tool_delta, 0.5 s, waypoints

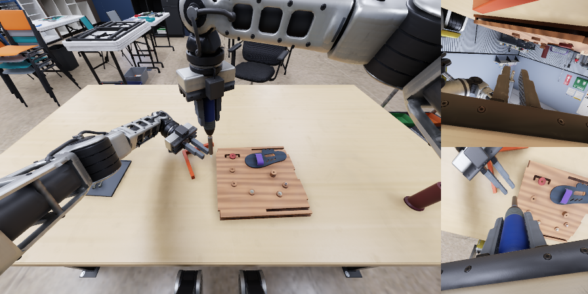R -29 240 326, -1 100 2, 86 0 50, 32. L -58 398 345, 81 19 -56, 57 1 82, 15. Base. Head 0 47. Camera 1247, 0 73 68, 100 0 0

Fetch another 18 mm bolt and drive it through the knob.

R419530529500500500490 L506490448495519448500 B500500500
